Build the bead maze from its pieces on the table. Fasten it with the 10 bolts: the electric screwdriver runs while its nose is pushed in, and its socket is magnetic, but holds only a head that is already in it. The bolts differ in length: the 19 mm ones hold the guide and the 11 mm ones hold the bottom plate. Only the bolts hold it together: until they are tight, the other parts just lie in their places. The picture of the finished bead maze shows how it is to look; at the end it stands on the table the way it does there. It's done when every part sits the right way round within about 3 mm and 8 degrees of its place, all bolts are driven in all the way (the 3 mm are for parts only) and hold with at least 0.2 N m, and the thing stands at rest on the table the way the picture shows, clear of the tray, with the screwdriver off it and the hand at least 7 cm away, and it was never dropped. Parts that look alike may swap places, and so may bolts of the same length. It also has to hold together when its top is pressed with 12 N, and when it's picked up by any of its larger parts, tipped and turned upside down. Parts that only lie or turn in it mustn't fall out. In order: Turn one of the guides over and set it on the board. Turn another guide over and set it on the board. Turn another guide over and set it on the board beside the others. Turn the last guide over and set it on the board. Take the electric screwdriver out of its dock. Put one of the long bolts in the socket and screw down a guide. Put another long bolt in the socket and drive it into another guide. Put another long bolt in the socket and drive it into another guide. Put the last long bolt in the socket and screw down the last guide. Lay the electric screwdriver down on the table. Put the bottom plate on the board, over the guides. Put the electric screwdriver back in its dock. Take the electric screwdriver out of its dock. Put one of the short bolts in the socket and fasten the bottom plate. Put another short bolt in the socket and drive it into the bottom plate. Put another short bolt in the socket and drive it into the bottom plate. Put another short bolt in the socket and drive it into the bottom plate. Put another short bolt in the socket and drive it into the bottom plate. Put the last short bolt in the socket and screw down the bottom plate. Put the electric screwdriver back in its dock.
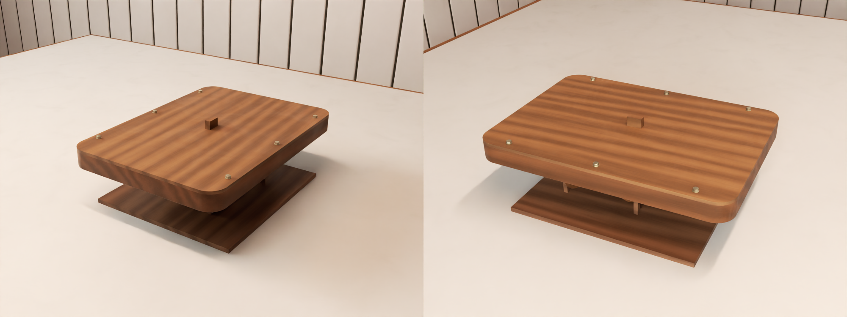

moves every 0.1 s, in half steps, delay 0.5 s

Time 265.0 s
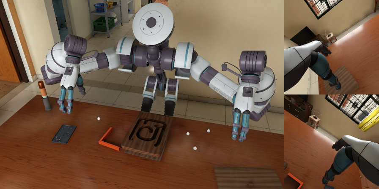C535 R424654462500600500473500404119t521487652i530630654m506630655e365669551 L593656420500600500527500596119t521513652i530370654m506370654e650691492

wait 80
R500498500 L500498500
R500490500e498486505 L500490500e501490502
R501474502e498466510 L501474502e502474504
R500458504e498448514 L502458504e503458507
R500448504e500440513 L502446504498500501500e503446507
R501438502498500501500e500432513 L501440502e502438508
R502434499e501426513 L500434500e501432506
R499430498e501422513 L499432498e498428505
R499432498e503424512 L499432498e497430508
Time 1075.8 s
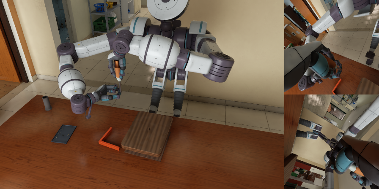C535 R469685524600504507494490599000t526552633i527568635m509555583e380654592 L468656523504600497563495423024t521465652i534420654m508422653e586625482

L501492502
L501490502
L500492500
hold
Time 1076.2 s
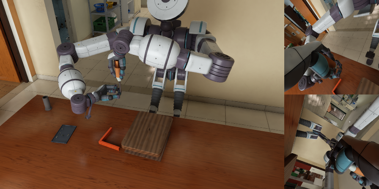C535 R469685524600504507494490599000t526552633i527568635m509555583e380654592 L468656523504600497563495423024t521465652i534420654m508422653e586625482

L500500500
L501506502
L501510502
L502510499
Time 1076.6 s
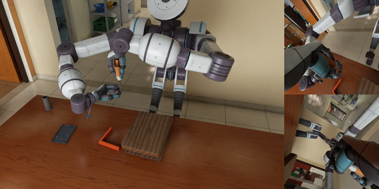C535 R469685524600504507494490599000t526552633i527568636m509555583e380654592 L468654523504600497563495423024t521466652i534420654m508422653e586624482

L502508499
Lm500509497
L500504500
L500500500
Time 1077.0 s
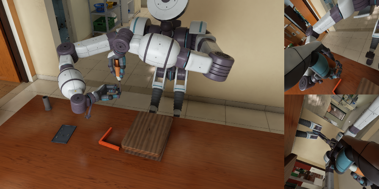C535 R469685524600504507494490599000t526552633i527568636m509555583e380654592 L468654523504600497563495423024t521466652i534420654m508422653e586624482

L500494500
L503488501
L503482501
L500474500
Rt500502499 L500470500
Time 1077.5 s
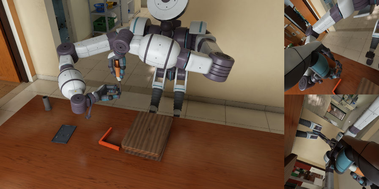C535 R469685524600504507494490599000t526552633i527568636m509555583e380654592 L468655523504600497563496423024t521465652i534420654m508422654e586624482

R500500500 L500474500
R500500500t500502499 L500482500
hold
hold
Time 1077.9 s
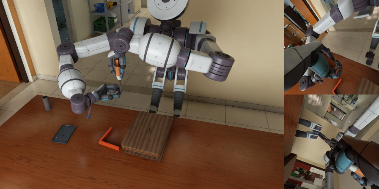C535 R469685524600504507494490599000t525552633i527568635m509555583e380654592 L468653523504600497563495423024t521466652i534420654m508422654e586623482

hold
hold
hold
hold
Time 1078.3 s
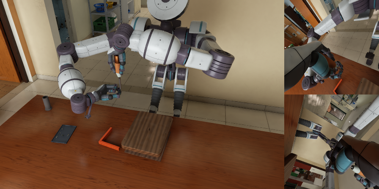C535 R469685524600504507494490599000t525552633i527567635m509555583e380654592 L468648523504600497563495423024t521466652i534420654m509422654e586621483

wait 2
Lt504478493m500509496
L501494502
R498500501 L503492501i497516494
R487502500 L513498498t503477494
R472504498 L524514495
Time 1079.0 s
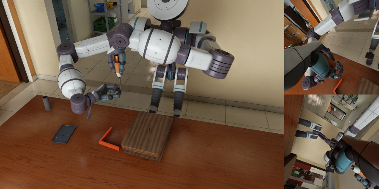C535 R469685524600504507494490599000t525552633i527567635m509555583e380654592 L468648523504600497563495423024t521466652i534420654m509422654e586621483

R450510493492502502500 L538538491498500501500i497516495
R430518487480502505500 L549560487
R416526483461504512500e492484524 L558576488
R415532476447504519500 L563580488499500498500e568554498
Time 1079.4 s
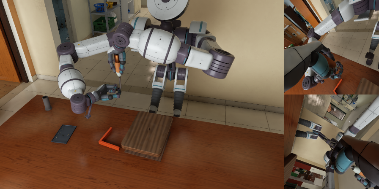C535 R469685524600504507494490599000t525552633i527567635m509555583e380654592 L468648523504600497563495423024t522466652i534420654m509422654e586620483

R416534474435502522500 L564582489497500499500
R419540475430498525500 L561582493
R418538477427492528500 L550574494
R419536479426486531500 L538564495
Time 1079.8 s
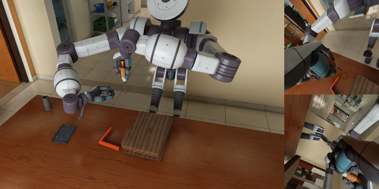C535 R457688522600507505495499600000t525552633i527567635m509555583e379654595 L476657521504600496563495423024t522466653i533420654m509422654e593625482

R419536479429480532500e488478544 L521552499
R422538480431474533500 L509540500
R422536482435470536500 L504526498
R423534484439466538500 L502516499
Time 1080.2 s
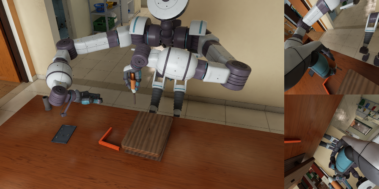C535 R440696517598521498492542590000t525552633i527567635m509555583e377651601 L489674519504600495563494423024t522466653i533420654m509422654e608636482

R424534485442462541500
R427534486445460542500
R430534487450456544500
R431534491454454547500
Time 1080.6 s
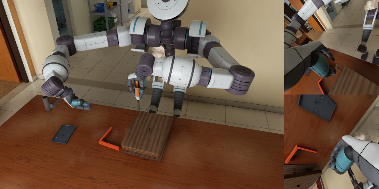C535 R424704512592540498468575557000t525552633i527567635m509555583e374647610 L493685518504600495563494423024t522466653i533420654m509422654e614643483

R433532490459452549500t500500499i500499499m500500502e497490544
R436532491463450549500t500495500i500503500m500500506
R438532490467448551500t499492500i499505500m500501506
R439534494470448554500m500501505 Lt502477493
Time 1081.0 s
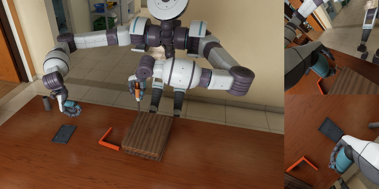C535 R407712509578563502437577513000t525552633i527567635m509555583e373646619 L493686518504600495563494423024t522466653i533420654m509422654e614644483

R441534493475450554500m500500505
R446534493479452554500t500498500i500501500
R457540494485458547500
R467542496490468538500
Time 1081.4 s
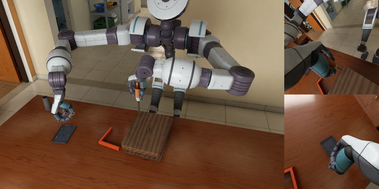C535 R392720508552585505419551469000t524550633i527569635m509554586e372645627 L493686518504600495563494423024t522466653i533420654m509422654e614644483

R481546498493480523500
R493546499495490513500
R500538500
R502524499
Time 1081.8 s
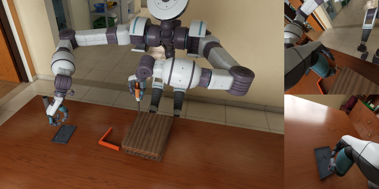C535 R378727506515599503425514436000t524544633i527573635m509555592e372646633 L493686518504600495563494423024t522466653i533420654m509422654e614644483

R500512500
hold
hold
hold
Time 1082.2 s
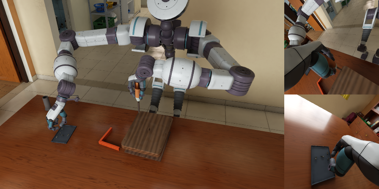C535 R374736505500600500432500427000t524544633i527573635m509555592e372648635 L493686518504600495563494423024t522466653i533420654m509422654e614644483

hold
hold
hold
hold
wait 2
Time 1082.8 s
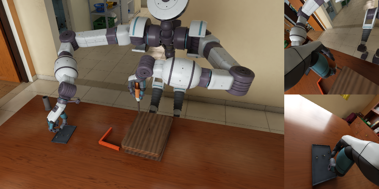C535 R374738505500600500432500427000t524544633i527573635m509555592e373649634 L493686518504600495563494423024t522466653i533420654m509422654e614644483

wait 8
Lm500508497
hold
hold
hold
hold
hold
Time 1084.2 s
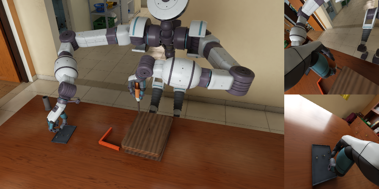C535 R374738505500600500432500427000t524544633i527573635m509555592e373649634 L493686518504600495563494423024t521466653i533420654m509422654e614644483

hold
hold
hold
hold
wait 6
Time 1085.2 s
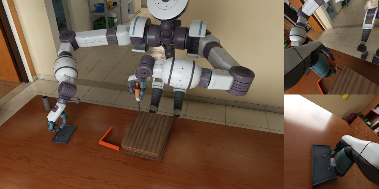C535 R374738505500600500432500427000t524544633i527573635m509555592e373649634 L493686518504600495563494423024t521465653i533420654m509422654e614644483

hold
hold
hold
hold
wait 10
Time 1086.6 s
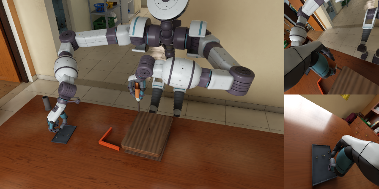C535 R374738505500600500432500427000t524544633i527573635m509555592e373649634 L493686518504600495563494423024t521465653i533420654m509422654e614644483

hold
hold
hold
hold
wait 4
